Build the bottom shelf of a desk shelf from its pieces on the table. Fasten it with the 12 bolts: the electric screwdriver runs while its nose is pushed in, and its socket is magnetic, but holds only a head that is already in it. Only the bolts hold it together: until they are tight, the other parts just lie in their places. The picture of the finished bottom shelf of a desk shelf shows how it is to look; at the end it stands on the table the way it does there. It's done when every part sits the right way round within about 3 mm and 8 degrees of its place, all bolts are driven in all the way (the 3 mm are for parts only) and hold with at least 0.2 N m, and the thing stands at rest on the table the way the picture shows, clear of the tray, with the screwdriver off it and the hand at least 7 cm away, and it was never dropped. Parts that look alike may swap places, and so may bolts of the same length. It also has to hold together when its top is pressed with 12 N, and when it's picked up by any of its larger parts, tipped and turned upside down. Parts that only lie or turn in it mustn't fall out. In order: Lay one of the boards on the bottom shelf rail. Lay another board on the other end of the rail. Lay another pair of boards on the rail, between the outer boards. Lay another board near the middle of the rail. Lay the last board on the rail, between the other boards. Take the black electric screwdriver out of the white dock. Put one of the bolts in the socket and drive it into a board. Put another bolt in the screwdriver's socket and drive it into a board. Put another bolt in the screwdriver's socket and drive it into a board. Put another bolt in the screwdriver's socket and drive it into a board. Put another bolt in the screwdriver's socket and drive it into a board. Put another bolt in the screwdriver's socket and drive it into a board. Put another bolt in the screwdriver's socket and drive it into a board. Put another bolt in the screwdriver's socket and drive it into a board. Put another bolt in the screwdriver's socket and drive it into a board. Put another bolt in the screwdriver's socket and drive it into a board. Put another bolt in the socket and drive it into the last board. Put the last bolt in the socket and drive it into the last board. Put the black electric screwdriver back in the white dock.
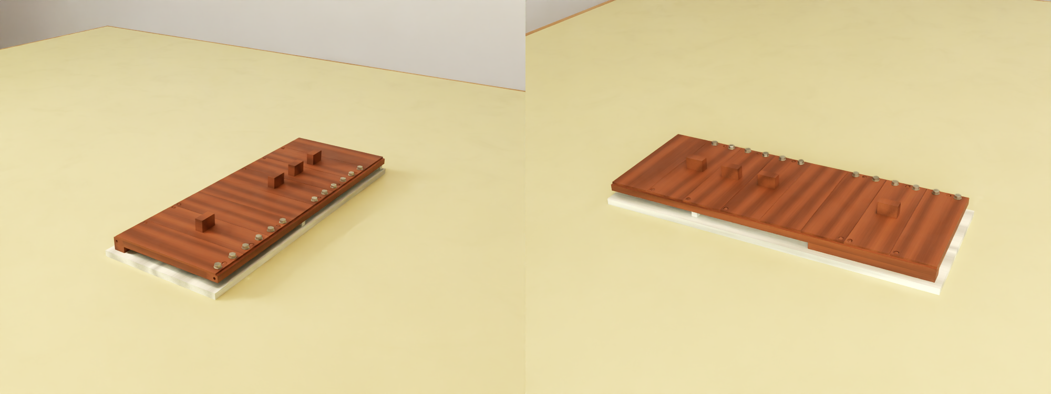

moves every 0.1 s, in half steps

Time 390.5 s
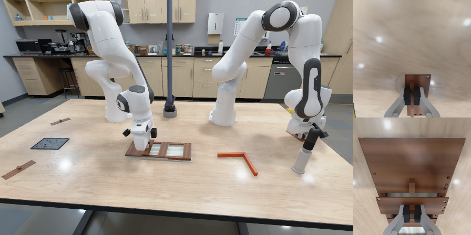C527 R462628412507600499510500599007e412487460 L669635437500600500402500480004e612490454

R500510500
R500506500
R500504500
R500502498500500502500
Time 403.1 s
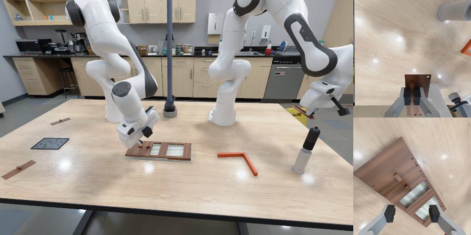C527 R461614410517593533566464566055e407483464 L648588415477597512408483463004e587473480

R499478488534560499500 L417450445512490521500
R499478488532560497500 L409464446512490521500
R499478488532560495500 L403476448510490519500
R499478486530560493500 L399486453510490519500
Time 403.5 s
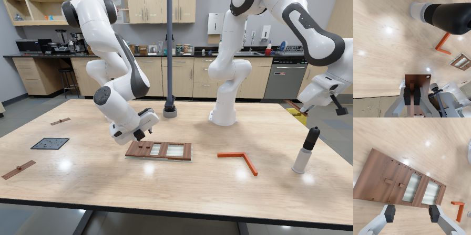C527 R461610407536583542585452521055e404484462 L629580405464592518414475455004e585472479

R499478484529560489500 L399492453508490519500
R499476486527560486500 L395498453508490519500
R499476484524560482500 L391500453508490519500
R501478484524558476500 L392500457510490519500
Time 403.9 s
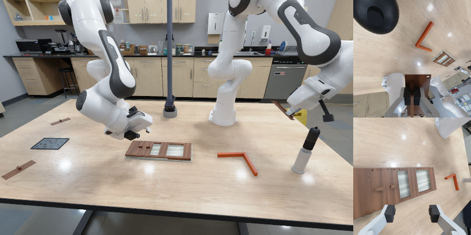C527 R461605404562570536579445473055e400483463 L607578395451585520422468447004e583473476

R498478482525556470500 L394496461508490521500
R499478484525554466500 L395496467508490521500
R499476484525552462500 L391498474508490521500
R499478486526546457500 L388500482508490523500
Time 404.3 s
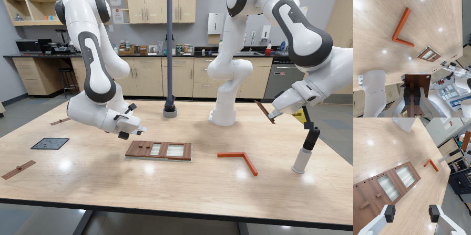C527 R461600401587547516546439436055e396482463 L585578388438576522431461439004e581473472

R499478484526542454500 L386498488506488524500
R501480486524536454500 L387498496508488523500
R505480488522528454500 L388498504508490523500
R509486491519520460500 L389498512506490524500
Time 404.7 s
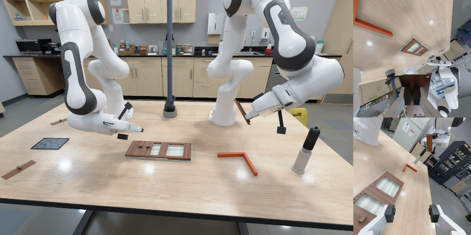C527 R461595397599515496506444417055e391486459 L561577388426563521442455431004e578473471

R513490493515514469500 L389496516506490524500
R518494494508506481500 L389498520506490524500
R518498498 L390502522508490525500
R512500501 L391508520508490525500
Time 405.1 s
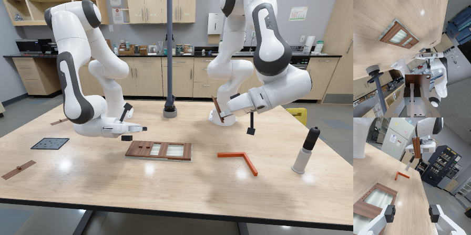C527 R464594396600500491492450414055e389489454 L538577392415549519455451426004e575473473

R504500502500500500500 L393516516508490525500
L393524512506490526500
L392532508506490528500
L396544503508490527500
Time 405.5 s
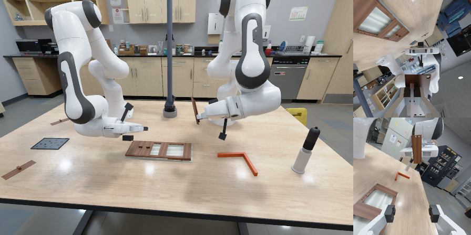C527 R465593396600500491492450414055e389489454 L515581395406531516469448420004e571474466

L400556499508490527500
L405562494508492527500
L409560490508492525500
L419556491508492521500
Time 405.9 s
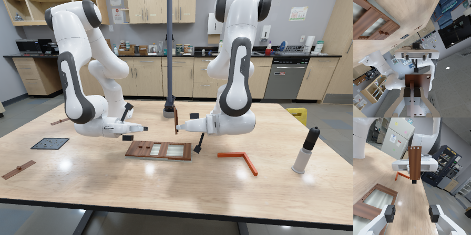C527 R465594396600501491492450414055e389489454 L495592394401512513483449416004e564483447

L427546494506492520500
L440534497503494514500
L448522501503496508500
L456514500502498504500
